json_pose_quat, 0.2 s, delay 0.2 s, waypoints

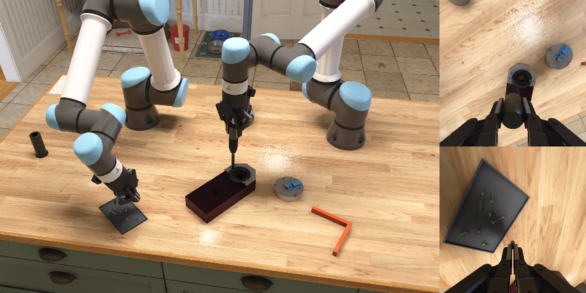R 553 -282 70, -28 23 -93, -95 10 31, 2. L 361 10 228, 0 0 -100, 51 86 0, 30. Camera 1408 142 1025, -76 -13 -64, -16 99 -1
{"right": {"position": [0.553, -0.282, 0.070], "rotation": [0.031, 0.646, -0.740, -0.184], "gripper": 0.002}, "left": {"position": [0.361, 0.010, 0.228], "rotation": [0.002, 0.263, 0.965, -0.001], "gripper": 0.030}}

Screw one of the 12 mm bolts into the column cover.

{"right": {"position": [0.489, -0.222, 0.091], "rotation": [0.244, 0.161, -0.882, -0.370], "gripper": 0.000}, "left": {"position": [0.361, 0.011, 0.224], "rotation": [0.003, 0.263, 0.965, 0.001], "gripper": 0.000}}
